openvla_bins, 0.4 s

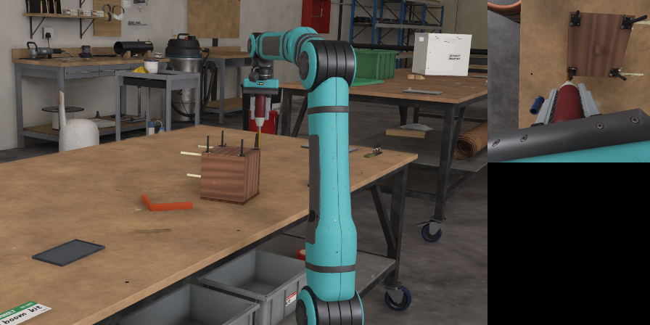R 53 -152 2085, -3 98 21, -99 -5 9, 35. Base. Camera 555, 3 -98 -21

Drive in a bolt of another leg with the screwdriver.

128 128 128 128 128 128 0 128 128 128
